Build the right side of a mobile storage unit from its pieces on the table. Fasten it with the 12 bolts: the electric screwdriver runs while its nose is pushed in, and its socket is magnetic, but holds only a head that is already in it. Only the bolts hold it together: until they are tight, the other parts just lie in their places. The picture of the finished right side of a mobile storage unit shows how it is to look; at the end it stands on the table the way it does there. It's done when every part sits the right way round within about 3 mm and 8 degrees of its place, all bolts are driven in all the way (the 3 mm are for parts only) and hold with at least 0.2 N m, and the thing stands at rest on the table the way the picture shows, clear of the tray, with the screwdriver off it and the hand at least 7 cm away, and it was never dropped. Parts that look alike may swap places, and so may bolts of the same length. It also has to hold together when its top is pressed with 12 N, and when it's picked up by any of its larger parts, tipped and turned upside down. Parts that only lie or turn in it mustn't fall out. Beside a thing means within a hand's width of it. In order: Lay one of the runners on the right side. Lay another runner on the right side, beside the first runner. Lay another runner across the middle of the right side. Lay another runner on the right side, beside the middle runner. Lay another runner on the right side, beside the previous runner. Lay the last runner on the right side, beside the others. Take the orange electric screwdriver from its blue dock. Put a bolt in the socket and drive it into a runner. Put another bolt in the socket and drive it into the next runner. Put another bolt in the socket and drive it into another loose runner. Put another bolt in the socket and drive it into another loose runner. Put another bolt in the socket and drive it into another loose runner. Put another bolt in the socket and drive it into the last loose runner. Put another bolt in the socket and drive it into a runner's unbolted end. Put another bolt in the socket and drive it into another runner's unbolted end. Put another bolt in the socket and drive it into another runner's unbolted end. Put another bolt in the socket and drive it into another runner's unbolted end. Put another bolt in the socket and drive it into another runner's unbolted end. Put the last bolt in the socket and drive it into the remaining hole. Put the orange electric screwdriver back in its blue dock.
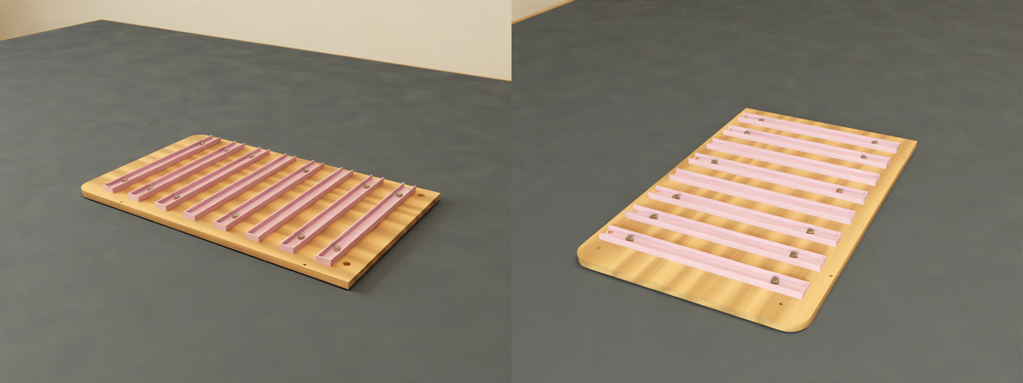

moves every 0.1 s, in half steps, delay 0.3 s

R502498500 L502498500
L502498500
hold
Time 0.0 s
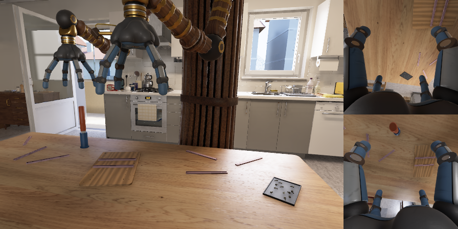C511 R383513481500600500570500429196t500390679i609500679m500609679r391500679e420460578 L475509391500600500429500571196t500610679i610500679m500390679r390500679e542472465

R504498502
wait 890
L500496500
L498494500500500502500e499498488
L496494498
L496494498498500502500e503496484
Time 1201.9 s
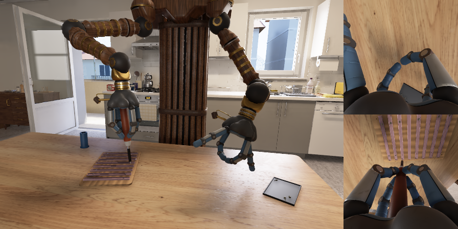C511 R454562440502600495573503568022t500480679i521499678m501521677r480502677e381447506 L555581418461591483461501592005t500512663i646500658m500488662r355500659e623517527

R498500504500500500500t501528481 L583518469510484479500
Rt501528482r538500472 L583520469512484479500
Rt501528482 L583522471512486481500e505464444
R500496502t501528482 L583520471510486481500
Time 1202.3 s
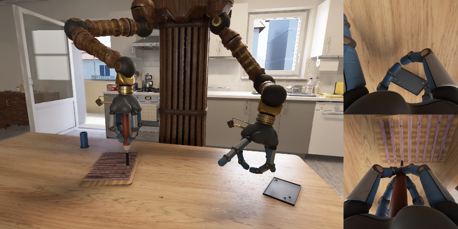C511 R454564440498600495572505569022t500480679i521499678m501521677r480502677e383448504 L576586411477597488450498587005t500512663i646500658m500488662r355500659e627510518

Rt501528482 L581520471510484481500
Rt501528482 L566518476510486483500
Rt501528482 L552514482507490485500
Rt501528482 L535508489503494488500e491478467
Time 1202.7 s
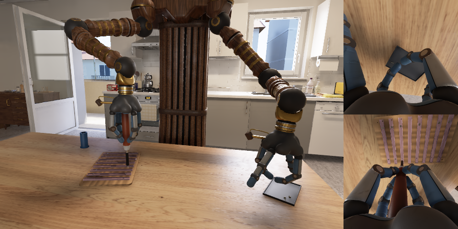C511 R454564440498600495572505569022t500480679i521499678m501521677r480502677e383448504 L595592404491600496440498580005t500512663i646500658m500488662r355500659e627503507

Rt501528482 L523502494501496494500
Rt501528482 L510498499
Rt501528482
Rt501528482
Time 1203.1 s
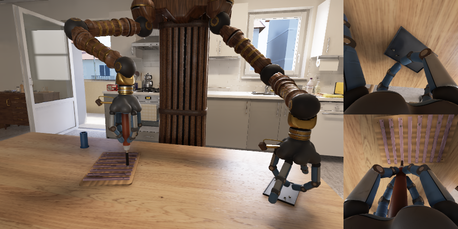C511 R454564440498600495572505569022t500480679i521499678m501521677r480502677e383448504 L604594401499600500435499576005t500512663i646500658m500488662r355500659e626499501

Rt501528482
Rt501528482
Rt501528482
Rt501528482
Rt501528482r538499472
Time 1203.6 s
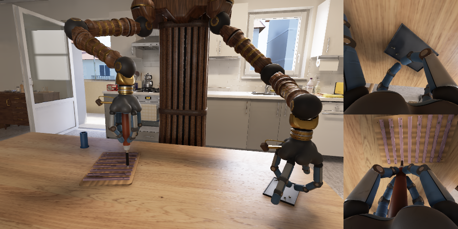C511 R454564440499600495572505569022t500480679i521499678m501521677r480502677e383448504 L604594401499600500435499576005t500512663i646500658m500488662r355500659e626499501

Rt501528482
Rt501528482
Rt501528482
Rt501528482
Rt501528482
Rt501528482
Rt501528482
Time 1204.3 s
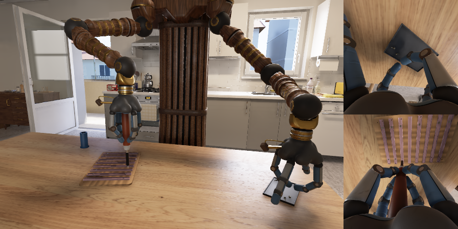C511 R454564440498600495572505569022t500480679i521499678m501521677r480502677e383448504 L604594401499600500435499576005t500512663i646500658m500488662r355500659e626499501

Rt501528482
Rt501528482
Rt501528482
Rt501528482
Rt501528482
Rt501528482
Rt501528482
Rt501528482
Rt501528482
Rt501528482
Rt501528482
Rt501528482
Rt501528482
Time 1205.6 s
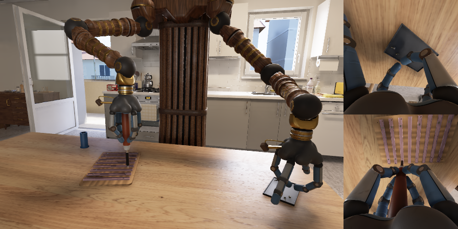C511 R454564440498600495572505569022t500480679i521499678m501521677r480502677e383448504 L604594401499600500435499576005t500512663i646500658m500488662r355500659e626499501

Rt501528482
Rt501528482
Rt501528482
R498500504t501528482 L496502500
R496506502t501528482 L492508497500500498500
R494510501t501528482 L487514493
R492510501t501528482 L481522488
R492508501t501528482 L481520492
R496504502t501528482 L486514501
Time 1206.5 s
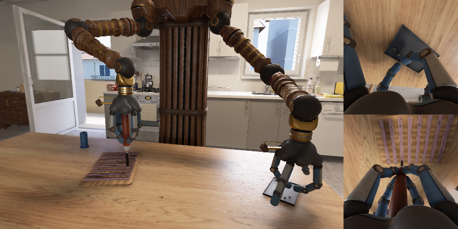C511 R454566440499600495572505569022t500480679i521499678m501521677r480502677e383449505 L603597399500600500435500576005t500512663i646500658m500488662r355500659e624499499

R500500504t501528482 L491506509
Rt501528482 L488500517
R498500504t501528482 L488498519
R496500502t501528482 L488498517
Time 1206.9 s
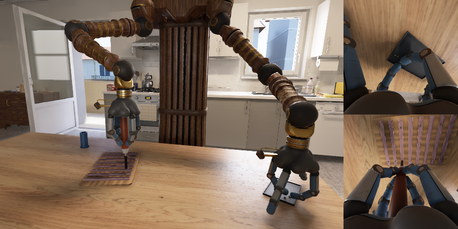C511 R453568440499600495572505569022t500480679i521499678m501521677r480502677e383450505 L600601398500600500435500576005t500512663i646500658m500488662r355500659e621499497

Rt501528482 L493488511
R500500500t501528482 L501472506
R502500502t502528482 L517460508e522488502
R504500504t502528482 L533456513
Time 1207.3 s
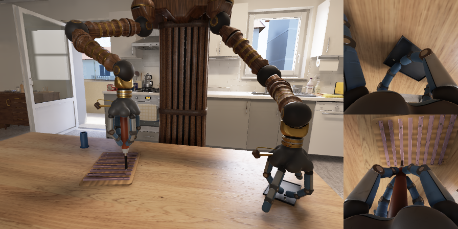C511 R453568440499600495572504569022t500480679i521499678m501521677r480502677e383450505 L598600402500600500435500576005t500512663i646500658m500488662r355500659e622501500

R501500506t502528482r538500472 L535462515
R499500508t502528482 L525474512
R495500506t502528482 L513486509
R494498503t502528482
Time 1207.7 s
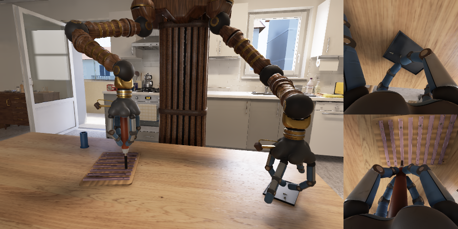C511 R453568440498600495572505569022t500480679i521499678m501521677r480502677e383450505 L603592403500600500435500576005t500512663i646500658m500488662r355500659e628500504

R494498501t502528482
R496496498t502528482
R500496498t502528482i458501468
R504496498t502527482
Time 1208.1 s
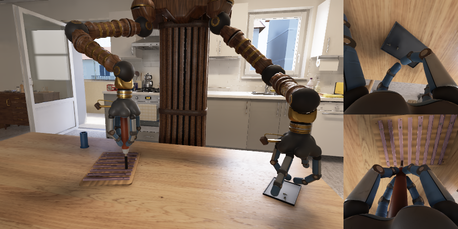C511 R453568440499600495572505569022t500480679i521499678m501521677r480502677e383451505 L606590404500600500435500576005t500512663i646500658m500488662r355500659e629500505

R504496500t502528482
R502496504t502528482
R499496506t502528482
R495498506t502528482
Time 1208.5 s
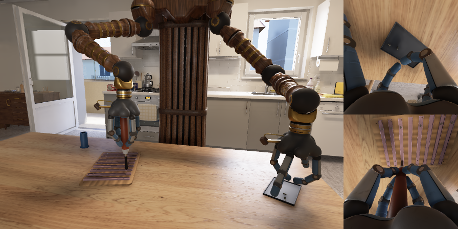C511 R453568440499600495572504569022t500480679i521498678m502521677r480502677e384451505 L606590404500600500435500576005t500512663i646500658m500488662r355500659e629500505

Rt502528482
R498500504t502528482
Rt502528482e507498495
Rt502528482
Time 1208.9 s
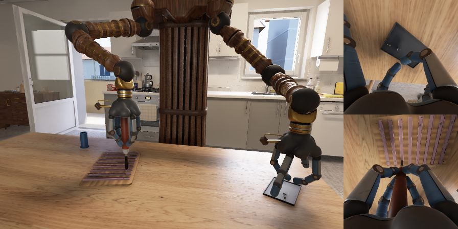C511 R453568440499600495572505569022t500480679i521499678m501521677r480502677e383451505 L605590404500600500435500576005t500512663i646500658m500488662r355500659e629500505

Rt502528482
Rt502528482
Rt502528482
Rt502528482
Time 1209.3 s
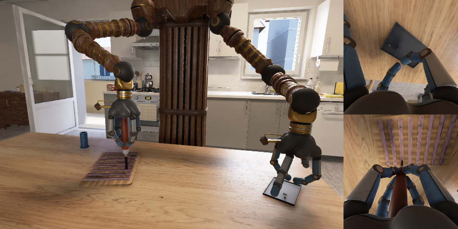C511 R453569440499600495572504569022t500480679i521498678m501521677r480502677e383450505 L606590404500600500435500576005t500512663i646500658m500488662r355500659e629500505

Rt502528482r538499471
Rt502528482
Rt502528482
Rt502528482
Rt502528482
Rt502528482
Rt502528482m498460469
Rt502528482
Rt502528482
Rt502528482
Rt502528482
Rt502528482
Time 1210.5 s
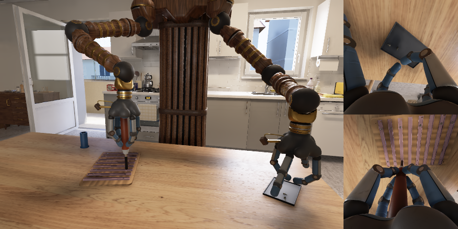C511 R453569440499600495572504569022t500480679i521499678m501521677r480502677e383450505 L606590404500600500435500576005t500512663i646500658m500488662r355500659e629500505

Rt502528482
Rt502528482
Rt502528482
Rt502528482
Rt502528482
Rt502528482
Rt502528482
Rt502528482
Rt502528482
Rt502528482
Rt502528482
R498500502t502528482 L498496502500502500500
R498504504t502528482 L498498502500506500500
R498506504t502527482 L498498502500514500500
R498508504t502527482 L498500500500524500500
R498510504t502527482 L496502498500530500500
R498512504t502528483i458502468m499460470r538499472 L496504498500534500500
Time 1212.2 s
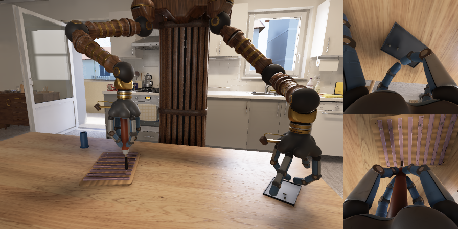C511 R453569440499600495572504569022t500480679i521499678m501521677r480502677e384451505 L605590404500600500440500580005t500512663i646500658m500488662r355500659e629499504

R498512504t502527483 L498504498500536500500e504486482
R498512504t502527482 L498504496500536500500
R498514504t502527482 L496502496500534500500
R498518504t502528482 L496502498500534500500
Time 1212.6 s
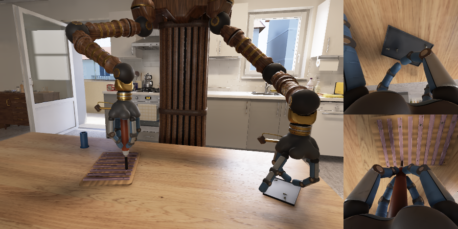C511 R453570440499600495572505569022t500480679i521499678m501521677r480502677e384452505 L605592404500600500462499593005t500512663i646500658m500488662r355500659e630497502

R497520506t500530480i459501469m499461472r538498472 L496504498498536500500
R497522506 L494504497498536500500
R497524506 L494504497500534500500e497486484
R497526506 L496504498500532500500
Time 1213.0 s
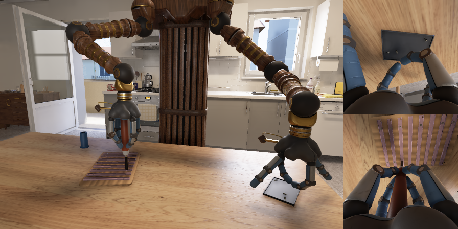C511 R453570440499600495572505569022t500480679i521499678m501521677r480502677e384452505 L605593402500600500489500599005t500512663i646500658m500488662r355500659e630495500

R497528506 L496502496500526500500
R497530508 L496500498500518500500
R497532508 L496500500500510500500
R497534508 L498498502500504500500
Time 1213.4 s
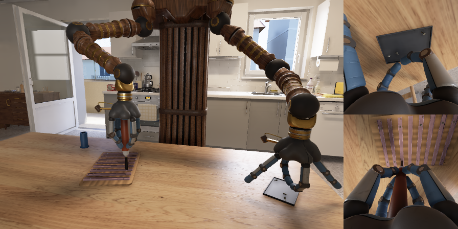C511 R453571440499600495572505569021t500480679i521498678m502521677r480502677e384452505 L604594402500600500514500599005t500512663i646500658m500488662r355500659e630493498

R497538508
R495540510 L498498500
R495542510
R495544510
